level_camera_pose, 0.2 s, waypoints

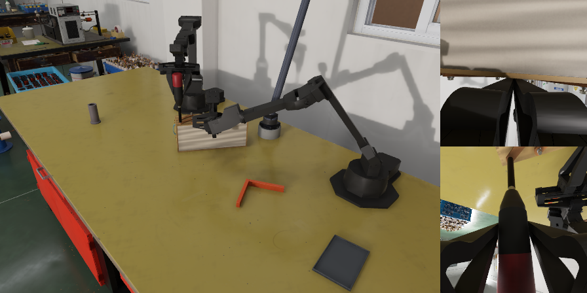R -149 407 1096, -2 68 -73, 100 0 -3, 36. L -27 529 1126, -7 31 95, -100 1 -7, 0. Camera 664, 0 50 86, 100 -1 0
R463602524498568427600500497036 L493632531493531595400501493000

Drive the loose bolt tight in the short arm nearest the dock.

R463602524498568427600500497026
